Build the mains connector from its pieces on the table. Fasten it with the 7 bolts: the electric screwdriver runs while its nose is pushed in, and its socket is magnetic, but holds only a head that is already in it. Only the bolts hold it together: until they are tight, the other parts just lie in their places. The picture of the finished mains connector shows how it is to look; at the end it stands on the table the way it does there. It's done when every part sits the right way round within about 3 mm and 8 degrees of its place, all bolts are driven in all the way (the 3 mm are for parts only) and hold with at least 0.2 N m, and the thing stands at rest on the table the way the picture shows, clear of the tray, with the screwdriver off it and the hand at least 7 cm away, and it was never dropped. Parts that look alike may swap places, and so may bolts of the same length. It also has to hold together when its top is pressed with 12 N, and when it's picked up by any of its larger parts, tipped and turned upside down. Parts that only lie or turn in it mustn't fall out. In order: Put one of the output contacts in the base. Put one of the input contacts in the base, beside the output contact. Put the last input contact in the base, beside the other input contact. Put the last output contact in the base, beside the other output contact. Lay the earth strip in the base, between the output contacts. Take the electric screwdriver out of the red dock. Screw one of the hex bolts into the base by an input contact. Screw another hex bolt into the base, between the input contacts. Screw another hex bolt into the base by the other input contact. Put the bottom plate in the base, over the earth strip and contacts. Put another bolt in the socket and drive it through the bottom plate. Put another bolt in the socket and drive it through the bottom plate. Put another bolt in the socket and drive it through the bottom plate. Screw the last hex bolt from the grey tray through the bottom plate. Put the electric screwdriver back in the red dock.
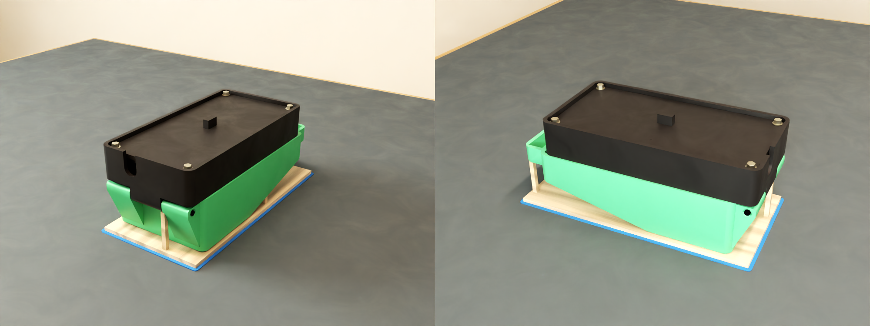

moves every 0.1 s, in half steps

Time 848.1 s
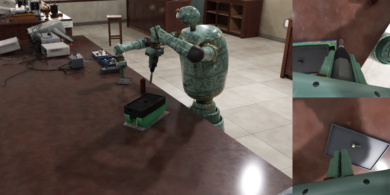C523 R448707842514598484470519593004e499652897 L505654726490599513576499565029e564618670

R516478396487548479500 L453502538518492513500
R515478398488546477500 L453502538518490513500
R516476399490546473500 L455502539516490512500
R516474396493546473500 L452504539516492512500
R515474398493546473500 L452504539517492510500
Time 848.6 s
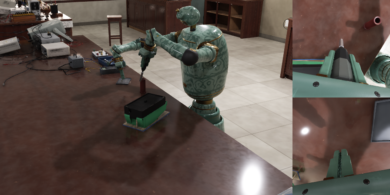C523 R452701815526591468518528594004e492651882 L492656737479594527571496571029e557623673

R515474398494546471500 L455504539519492511500
R516474399495544469500 L454500540519490511500
R515474401497542468500 L455500539517490510500
R514474400498542467500 L456502537517492510500
R514476400499542465500 L460506534516494509500
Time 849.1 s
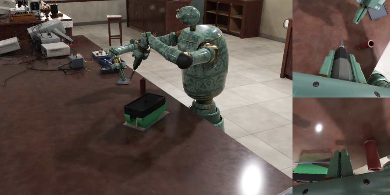C523 R456695788536580453561517577004e488649864 L479657747468586539565490575029e550629676

R513476404499538465500 L470508529512496507500
R513476413500534468500e503506430 L479510520509496505500
R509482436499524477500 L489508512
R507490460499514486500 L496506507
R504494481500508493500
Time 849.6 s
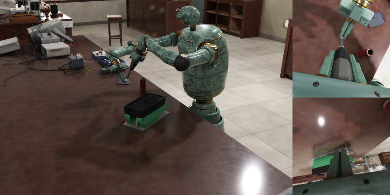C523 R459691770542572444579500561004e488649848 L475660751465583543564488576029e546632679

hold
hold
hold
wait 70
L500502504
L495508509
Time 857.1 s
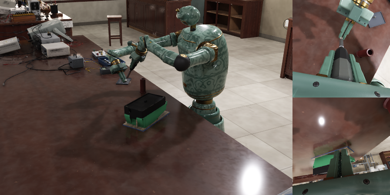C523 R459691770542571444580500560004e488649847 L474661751465583543564488576029e546633679

L493512512499502502500
L493514512
L495512509499500502500
L498508508
L500504504492516509500
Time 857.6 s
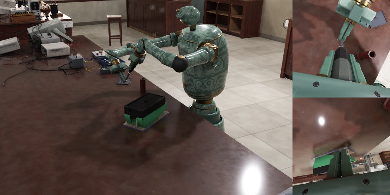C523 R459691770542571444580500560004e488649847 L472664754465584542565489576029e544635681

L499500502480542523500
L498500499472562533500
L501500498469570538500
L503500499485534519500
L503498502511476488500
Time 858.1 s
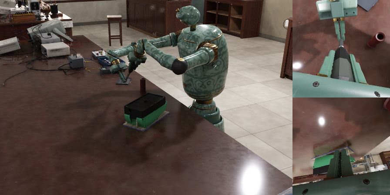C523 R459691770542572444580500560004e488649847 L472665754464584542590519540029e543638681

L502498504528438467500
L502496504531430462500
L501496503515466481500
L500496500490526513500
L500498500475560532500
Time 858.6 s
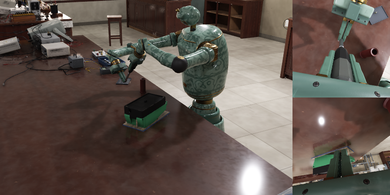C523 R459691770542571444580500560004e488649847 L472665754465584542575499566029e543636681

L500498500472566537500
L502498501480548528500
L502498501490520513500
hold
R502498501
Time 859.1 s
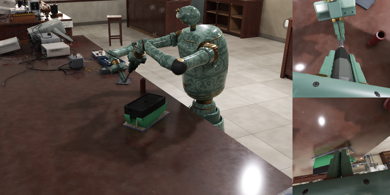C523 R459691770542572444580500560004e488649847 L472666754464584541591522535029e543639682

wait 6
R503500499500500500514
R503500499500500500510
R502498501
hold
hold
hold
hold
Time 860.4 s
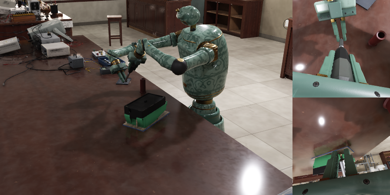C523 R459691770542571444580500560014e488649847 L472666754463583541591522536029e543639682

R499496502500500500505e501506498 L503494499
R497492505 L505490496
R492486518502500501500e500504509 L513480485497502498500
R487478534504502500497 L524472470494502494500
R485486558512508502500 L537470447485500489500
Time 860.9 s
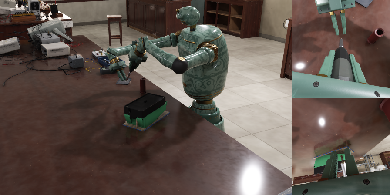C523 R457689774541572445580499560016e488650849 L474662751465585540591521534029e545636680

R482496580519512504500 L549470427478502483500
R485510595525516505500 L556470414473502478500
R489522604531518506500 L560474407470502476500
R491528608533520507500 L559474405468502475500
R493528609530522508503 L559476405467502474500
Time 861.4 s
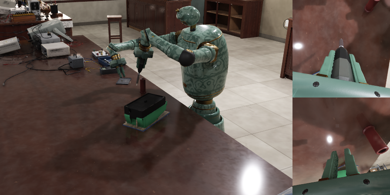C523 R454691800529586459589492545016e488647870 L489656728484597518595511529029e553623675

R491526608529522510500 L557478413470504476500
R490526607529522510496 L551480423475502479500
R489526609529522510500 L537488443481502485500
R490524607528524511500 L521498468487502490500
R489524609527524513500 L511500485
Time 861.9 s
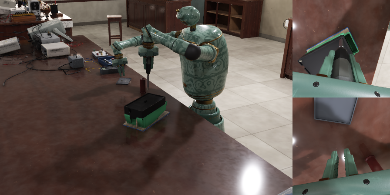C523 R451698826515596476597491525014e493644889 L500652710500600499597501526029e560616673

R489524609526524515500 L505498496
R491524605524524514500
R492526595523522513500
R494530570517516510500
R495532545509510508500
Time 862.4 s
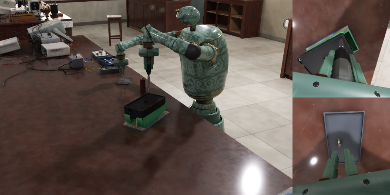C523 R449705854498600497600502501014e500643901 L501653709501600497597500525029e560615673

R499526522
R500516507502502501500
R500506500502500501500
R501502498
hold
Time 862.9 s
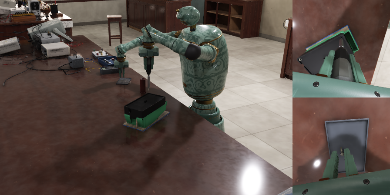C523 R449710856496600499600504499014e501645902 L501653709501600497597500525029e560615673

hold
hold
hold
hold
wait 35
L505504503498500503500
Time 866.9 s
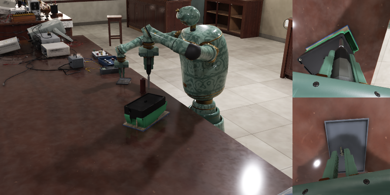C523 R449710856497600499600503499014e501645902 L501653709501600497597500525029e560615673

L509514508493500508500
L513522510491500508500
L515524513490500510500
L512520511491500508500
L506512506
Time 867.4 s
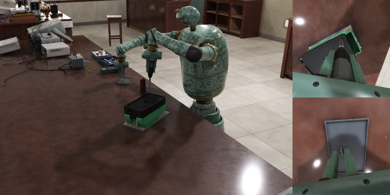C523 R449710856496600499600503499014e501645902 L503659712493599488596510525029e562618671

L503506502
L505502503
L500498500504500498500
R502498501 L493496492509500492500
L487498486511500488500
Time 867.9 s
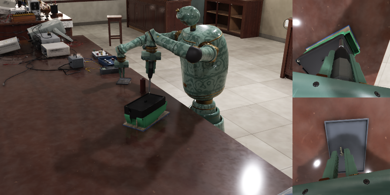C523 R449710856496600499600504499014e501645902 L503660711497600493597504525029e561619671

L487500486510500490500
L490500490507500495500
hold
hold
hold
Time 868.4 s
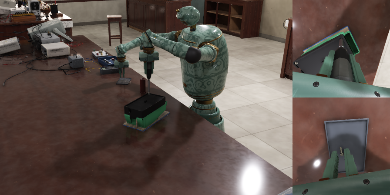C523 R449710856496600499600504499014e501645902 L501660709501600498597499525029e560620671

hold
hold
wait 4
L503500499
L505496503495500504500
L509492508491500508500
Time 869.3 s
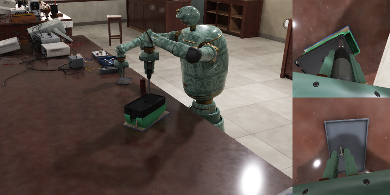C523 R449710856497600499600503499014e501645902 L501659710499600495597502526029e561619671

L514492512488500509500
L513494514490500510500
L508500509493500508500
L505504503
L505504503
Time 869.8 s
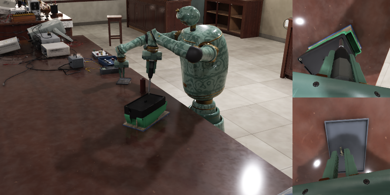C523 R449710856496600499600503499014e501645902 L503660712493599489596510525029e562619671

L503500502501500498500
L498496496506500494500
L490496490510500490500
L487498486511500488500
L489498487509500492500
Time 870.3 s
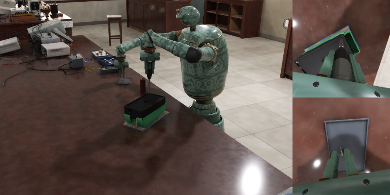C523 R449710856496600499600503499014e501645902 L501660710500600496597501526029e561619671

L495498493505500496500
hold
hold
hold
hold
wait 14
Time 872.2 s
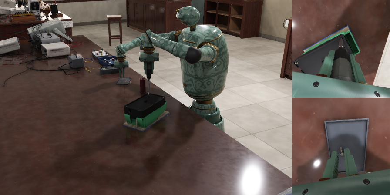C523 R449710856496600499600504499014e501645902 L501660709501600497597500526029e560620671

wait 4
L502500501
L502504501
L502508501
L503510499
L503510499
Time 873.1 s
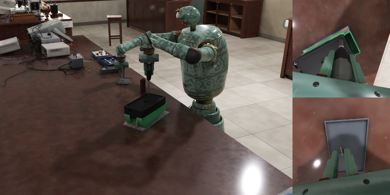C523 R449710856497600499600503499014e501645902 L501662709501600497597500526029e560621671

L502510501
L502512501
hold
L501508498
hold
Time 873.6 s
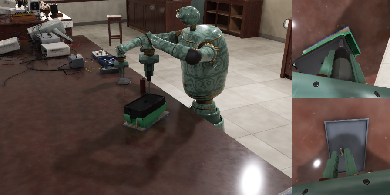C523 R449710856496600499600504499014e501645902 L501663709501600497597500526029e560622671

L503508499
L503510499
hold
hold
L501508498
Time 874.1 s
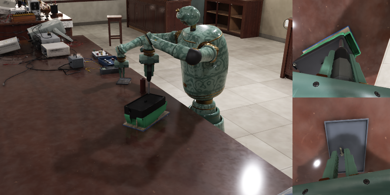C523 R449710856496600499600504499014e501645902 L501663709500600497597500526029e561622671

hold
L501510498
hold
hold
hold
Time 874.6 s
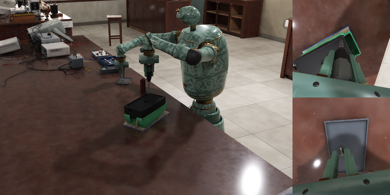C523 R449709856496600499600504499014e501645902 L501664709501600497597500526029e561622671

L503510499
hold
hold
hold
hold
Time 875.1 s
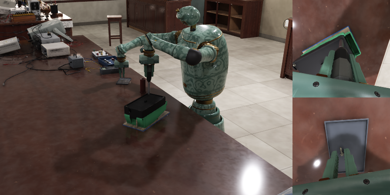C523 R449710856496600499600504499014e501645902 L501664709500600497597500526029e561622671

hold
hold
L501508498e502492501
R500502500
R500508500 L501508498
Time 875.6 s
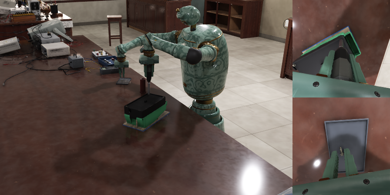C523 R449710856496600499600504499014e501645902 L501664709500600497597500526029e561621671

R500516500500498500500 L500510500
R500522500 L500510500
R499524502 L503510499
R499522502
R500518500
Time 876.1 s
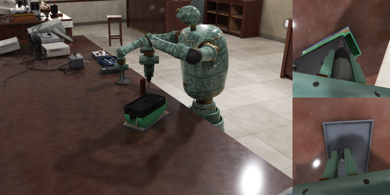C523 R449715857497600499600503500014e501647901 L501665709500600497597500526029e561621671

R498512499
R499506497 L501510498
hold
hold
R500498500500498500486
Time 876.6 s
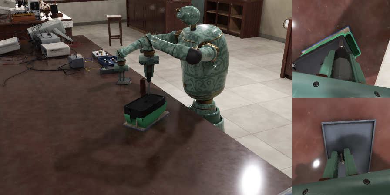C523 R448717857496600499600504500014e501648901 L501665709501600497597500526029e561621671

hold
L503510499
hold
hold
hold
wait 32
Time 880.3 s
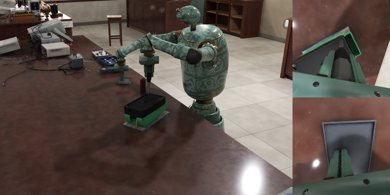C523 R448717857496600499600504501004e501648901 L501665709500600497597500526029e561621671

hold
hold
hold
hold
hold
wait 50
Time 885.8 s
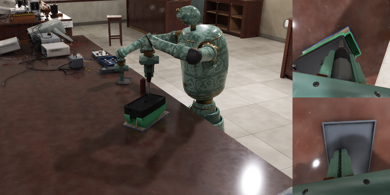C523 R448717857496600499600504501004e501648901 L501665709500600497597500526029e561621671

R501494498
R501486498 L501506498
R504474489498500499500 L501502498
R510462474496496495500 L502496501
R518460453492492493500 L503492499
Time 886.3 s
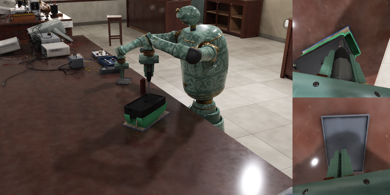C523 R450711853498600497600502503004e501646901 L501664709501600497597500526029e561621671

R524462431489488491500 L503486499
R528466415485484489500 L502476501
R528470410485484489500 L502470504500498500500
R532472408484484488500 L502470508505496503500
R533470406483484490500 L499470513510494506500
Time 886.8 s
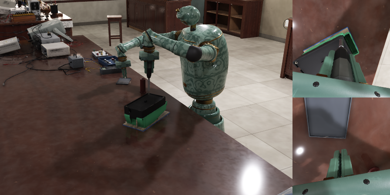C523 R457703830509598484598493517004e495644892 L501658710500600500596500528029e561618671

R532468408482484492500 L500472521515492511500
R532468408482484492500 L500476525517490514500
R532468408480484491500 L500478528520488514500
R531468409482484492500 L500478528520488514500
R531468409482486492500 L500478528520488514500
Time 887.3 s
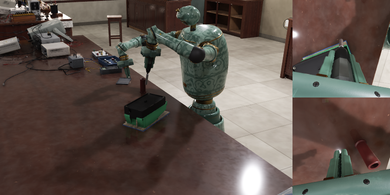C523 R465694805520593470594490533004e490644881 L500652717486598516592507538029e565619669

R532468408482486492500 L500478528523490513500
R533468410481486494500 L500478528523490513500
R534466409478486494500 L500478528523488513500
R534468409478486494500 L500476528521490512500
R534470409480486495500 L500476528521490512500
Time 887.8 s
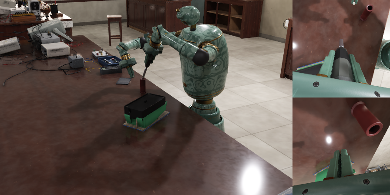C523 R473686780531585458588492548004e487645866 L500646725473591533587509548029e570622667

R532468408480486495500 L501480526522490510500
R532466408478486494500 L501484523520492509500
R532468412478488494500e503516437 L498492520512494507500
R529470417479490497500 L497502514507496504500
R524474431482492499500 L496504511
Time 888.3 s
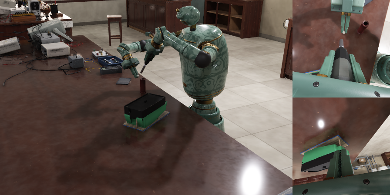C523 R481679756541574447581498559004e488648848 L498645731465584542583507555029e573624666

R518482453489494499500 L497504505
R509488475494498499500 L500502504
hold
R500498500
R502500501
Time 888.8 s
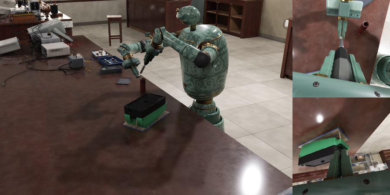C523 R483677751542572445580500560004e488648843 L498645731465584542583507555029e572625666

hold
hold
L502498501
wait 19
L502498501502500501500
hold
hold
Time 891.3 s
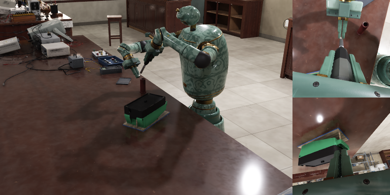C523 R483677751542572445580500560004e488648843 L498646731465584542583507555029e572625666

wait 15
L502498501
L497506505502496497500
L494512510503490495500
L493514512503488495500
L495512513503490495500
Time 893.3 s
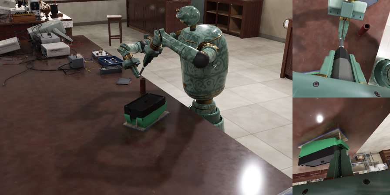C523 R483677751542572445580500560004e488648843 L497649733465584542580503560029e571625666

L495510509
L497506505499504502500
L499502502488530516500
L500500500476554530500
L500500500470566536500
